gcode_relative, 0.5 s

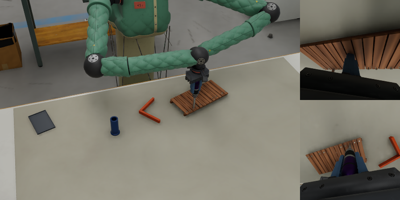R 736 87 156, 0 0 -100, 22 -98 0, 29. L 630 150 37, 42 -6 -90, 15 99 0, 0. Base. Camera 1988 -552 1357, -70 22 -68, 29 96 1

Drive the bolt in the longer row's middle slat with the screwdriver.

T1 G91 G1 X-0.1 Y0.4 Z-1.3 A0.0 B0.0 C0.0 S19.4
